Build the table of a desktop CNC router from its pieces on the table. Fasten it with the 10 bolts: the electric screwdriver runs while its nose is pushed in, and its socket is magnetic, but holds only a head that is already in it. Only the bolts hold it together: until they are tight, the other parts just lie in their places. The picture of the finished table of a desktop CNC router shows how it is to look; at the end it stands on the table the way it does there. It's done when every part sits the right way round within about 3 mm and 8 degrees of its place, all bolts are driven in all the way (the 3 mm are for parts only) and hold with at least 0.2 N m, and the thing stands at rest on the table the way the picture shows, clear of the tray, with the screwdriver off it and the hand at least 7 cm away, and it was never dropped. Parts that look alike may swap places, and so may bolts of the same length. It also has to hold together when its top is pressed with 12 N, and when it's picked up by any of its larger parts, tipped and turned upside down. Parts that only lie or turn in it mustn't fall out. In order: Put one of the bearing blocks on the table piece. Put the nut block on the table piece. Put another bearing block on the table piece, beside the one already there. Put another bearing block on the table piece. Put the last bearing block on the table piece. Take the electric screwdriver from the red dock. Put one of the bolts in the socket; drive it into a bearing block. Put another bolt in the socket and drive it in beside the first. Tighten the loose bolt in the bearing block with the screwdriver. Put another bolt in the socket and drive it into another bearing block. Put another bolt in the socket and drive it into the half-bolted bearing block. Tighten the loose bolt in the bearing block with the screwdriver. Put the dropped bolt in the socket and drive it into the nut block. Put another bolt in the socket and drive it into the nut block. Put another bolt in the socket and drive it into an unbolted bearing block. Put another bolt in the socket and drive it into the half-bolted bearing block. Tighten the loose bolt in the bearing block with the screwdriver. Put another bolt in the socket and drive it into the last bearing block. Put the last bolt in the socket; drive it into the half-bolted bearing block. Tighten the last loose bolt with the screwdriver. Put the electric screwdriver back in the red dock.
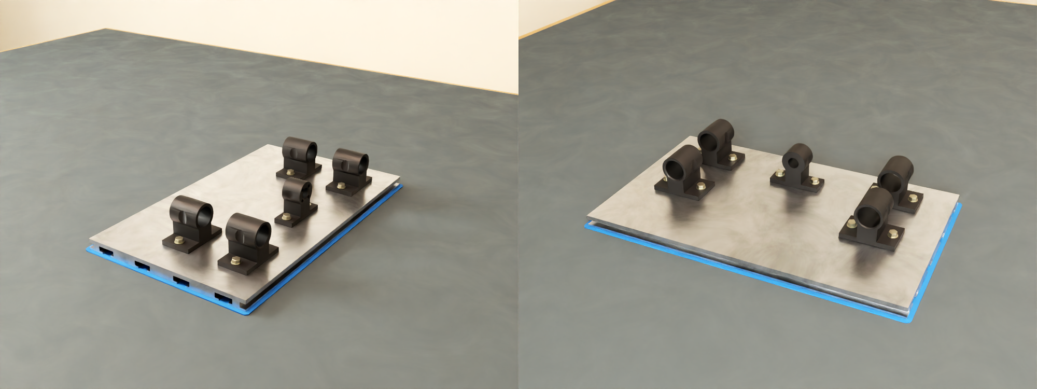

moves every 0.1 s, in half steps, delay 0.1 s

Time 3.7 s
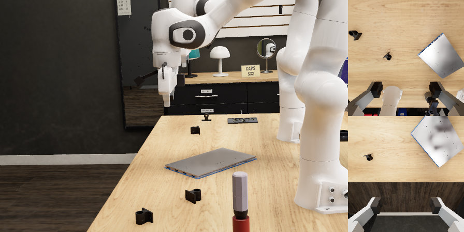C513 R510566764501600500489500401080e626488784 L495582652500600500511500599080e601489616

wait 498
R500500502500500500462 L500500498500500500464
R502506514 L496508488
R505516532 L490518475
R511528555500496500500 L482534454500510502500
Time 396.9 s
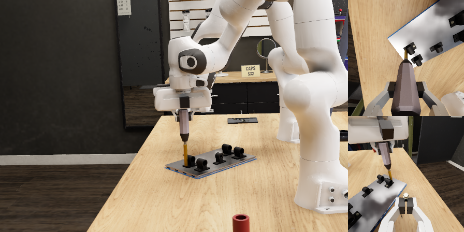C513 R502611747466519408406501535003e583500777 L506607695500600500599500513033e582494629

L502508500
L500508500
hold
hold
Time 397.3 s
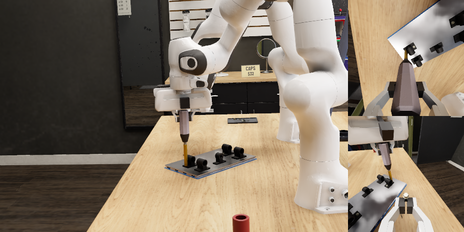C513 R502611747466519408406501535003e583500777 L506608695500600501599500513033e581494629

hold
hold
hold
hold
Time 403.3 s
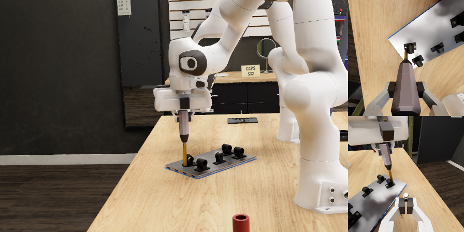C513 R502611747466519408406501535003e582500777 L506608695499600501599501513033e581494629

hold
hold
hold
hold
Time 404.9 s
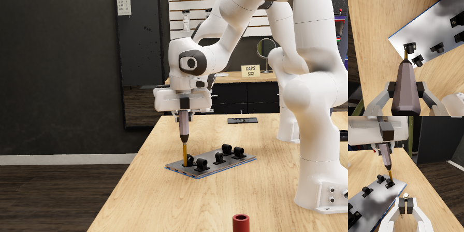C513 R502611747466519408406501535003e582500777 L506608695499600501599501513033e581494629

hold
hold
hold
hold
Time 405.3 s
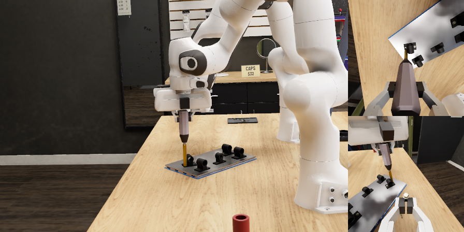C513 R502611747466519408406501535003e582500777 L506608695499600501599501513033e581494629

hold
hold
hold
hold
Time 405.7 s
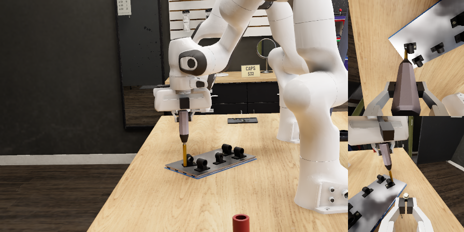C513 R502611747466519408406501535003e582500777 L506608695499600501599501513033e581494629

hold
hold
hold
hold
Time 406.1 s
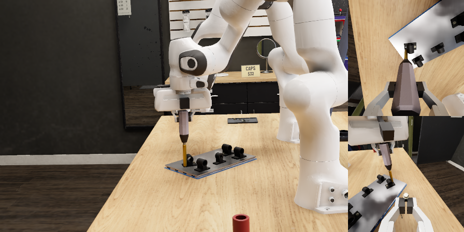C513 R502611747466519408406501535003e583500777 L506608695499600501599501513033e581494629

hold
hold
hold
hold
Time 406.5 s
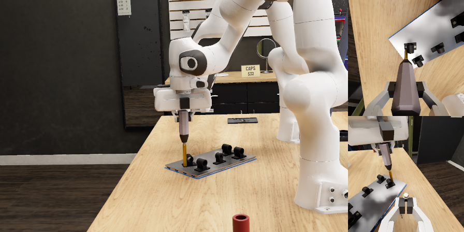C513 R502611747466519408406501535003e582500777 L506608695499600501599501513033e582494629

hold
hold
hold
hold
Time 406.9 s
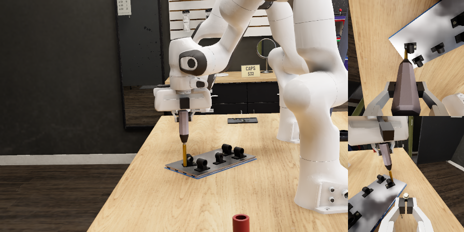C513 R502611747466519408406501535003e582500777 L506608695499600501599501513033e581494629

hold
hold
hold
hold
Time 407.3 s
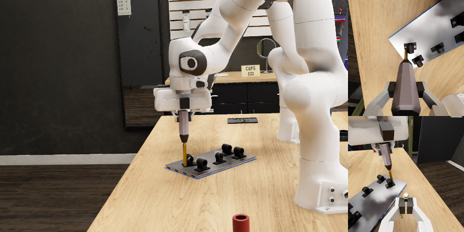C513 R502611747466519408406501535003e582500777 L506608695499600500599501513033e581494629

hold
hold
L504506499
L504502497
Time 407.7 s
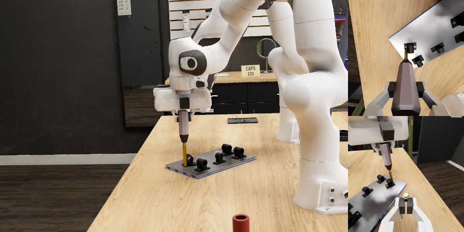C513 R502611747466519408406501535003e583500777 L506608695499600501599501513033e582494629

L504500497
L502500498
hold
L502502500
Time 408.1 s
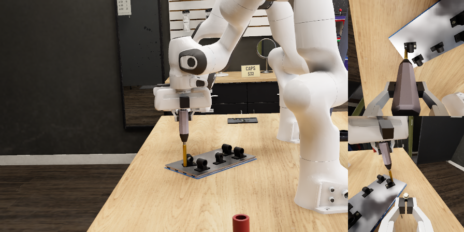C513 R502611747466519408406501535003e582500777 L506607695499600501599501513033e582494628

hold
L502506500
L502508500
L502510500
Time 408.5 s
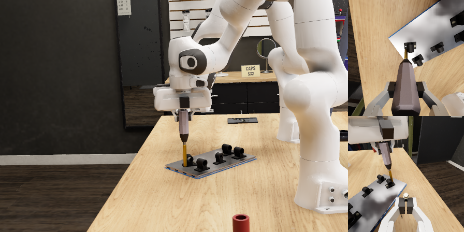C513 R502611747466519408406501535003e583500777 L506607695499600501599501513033e582494628

L502510500
hold
L504508499
hold
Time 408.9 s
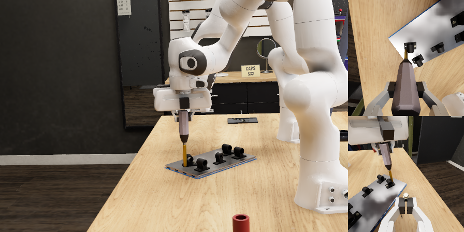C513 R502611747466519408406501535003e583500777 L506608695499600501599501513033e582494629

hold
L502508500
hold
hold
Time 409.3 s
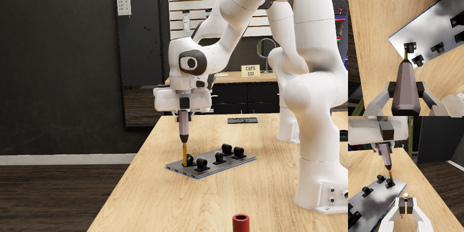C513 R502611747466519408406501535003e583500777 L506608695499600501599501513033e582494629

hold
hold
hold
hold
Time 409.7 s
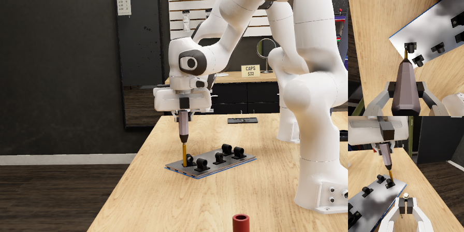C513 R502611747466519408406501535003e582500777 L506608695499600501599501513033e582494629

hold
hold
hold
hold
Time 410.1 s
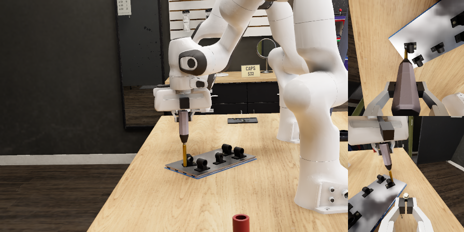C513 R502611747466519408406501535003e582500777 L506608695499600501599501513033e582494629

hold
hold
hold
hold
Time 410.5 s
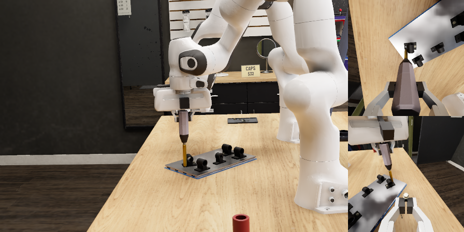C513 R502611747466519408406501535003e583500777 L506608695499600501599501513033e582494629

hold
hold
hold
hold
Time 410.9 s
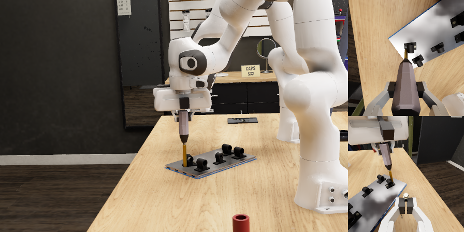C513 R502611747466519408406501535003e583500777 L506608695499600501599501513033e581494629

hold
hold
hold
hold
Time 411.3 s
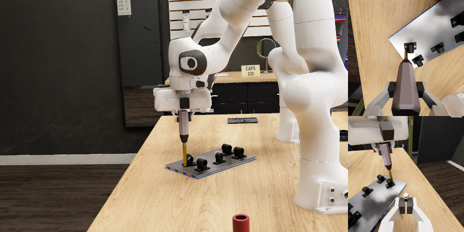C513 R502611747466519408406501535003e583500777 L506608695499600501599501513033e582494629

hold
hold
L504508499
hold
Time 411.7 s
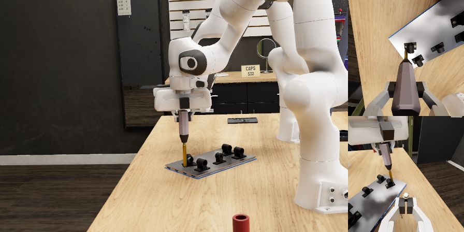C513 R502611747466519408406501535003e582500777 L506608695499600501599501513033e582494629

hold
hold
hold
hold
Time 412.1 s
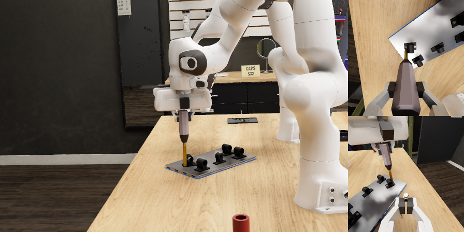C513 R502611747466519408406501535003e582500777 L506608695499600501599501513033e582494629

hold
hold
hold
hold
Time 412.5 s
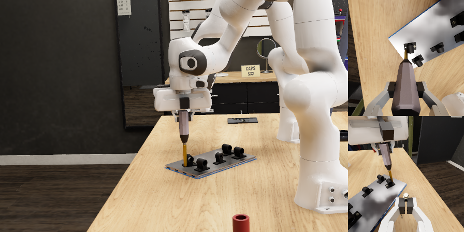C513 R502611747466519408406501535003e583500777 L506608695499600501599501513033e582494629

hold
hold
hold
hold
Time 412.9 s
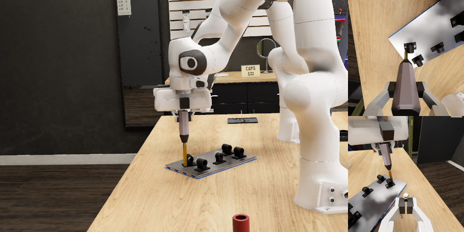C513 R502611747466519408406501535003e583500777 L506608695499600500599501513033e582494629

L502506500
L502500500
L502490500
L502476500
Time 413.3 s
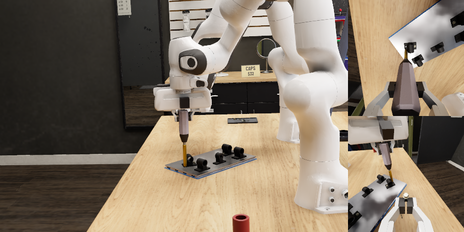C513 R502611747466519408406501535003e582500777 L506607695499600500599501513033e582493628

L500464500
L496450501
L498450498
L495456497
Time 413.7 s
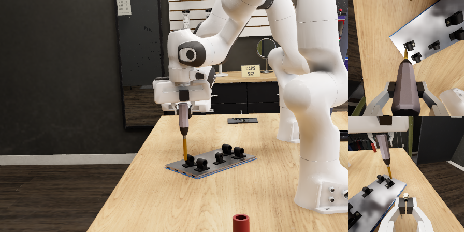C513 R502611747466519408406501535003e582500777 L506599694500600500599500513033e585492625

L493464497
L495476495
L497484496
hold
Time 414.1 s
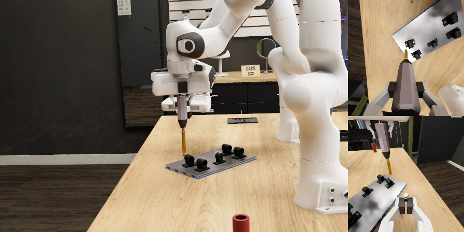C513 R502611747466519408406501535003e582500777 L505593693500600500599500513033e586491623

hold
L500498500
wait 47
L501492506
L501482518
L504468536500506500500
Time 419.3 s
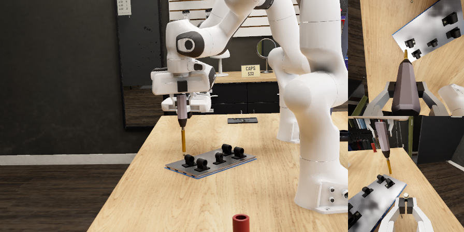C513 R502611747466519408406501535003e583500777 L505593694500600500599500513033e586491623

L507452556500516500500
L510440571500524500500
L511434579500526500500
L509434580500526500500
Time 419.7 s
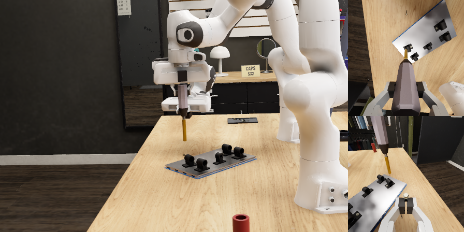C513 R502611747466519408406501535003e583500777 L507582707500600500600500500033e586492626

L508436582500528500500
L506436584502528500500
L504438584502528500500e488518547
L500442587500528502500
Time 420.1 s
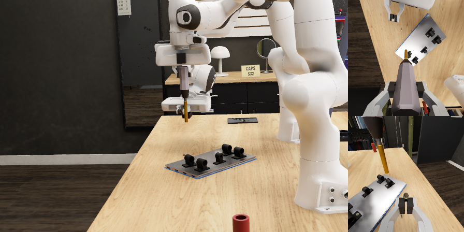C513 R502611747466519408406501535003e583500777 L508568724501600500598499480033e583495634

L496450588500526502500
L487464581500522500500
L479480568502518500500
L476496551502512500500
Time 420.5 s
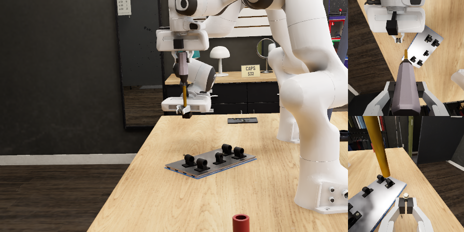C513 R502611747466519408406501535003e583500777 L507560740501600500593499464033e579500644

L477502532
L485502519
L495500509
hold
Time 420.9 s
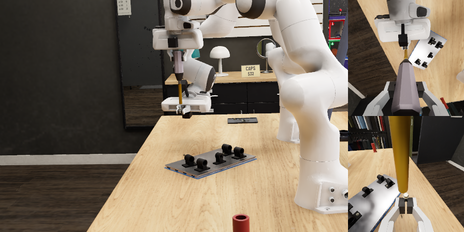C513 R502611747466519408406501535003e583500777 L503560748501600500591499459033e574507651

hold
hold
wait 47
L500500498
L497504496
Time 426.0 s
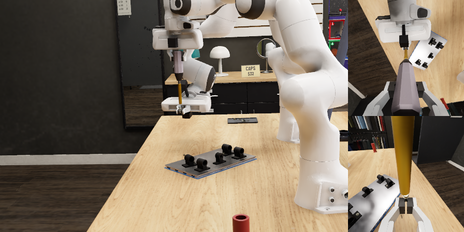C513 R502611747466519408406501535003e582500777 L503560748501600501591500459033e574507651

L495508495
L495508495
L497508496
L500508498
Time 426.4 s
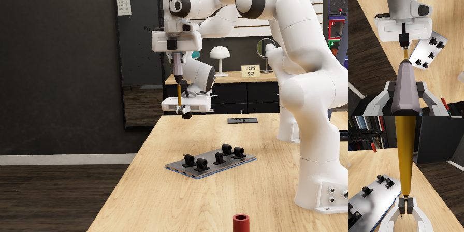C513 R502611747466519408406501535003e583500777 L503562747501600501591500459033e574506651

L500508500
L500504500
L500502500
L500502500
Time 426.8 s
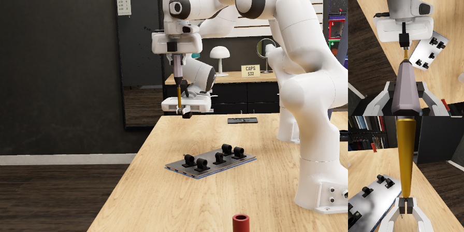C513 R502611747466519408406501535003e583500777 L503564747501600501591500459033e574506651

L500502500500496500500
L500500500500482500500
L500498500500468500500
L500498500500462500500
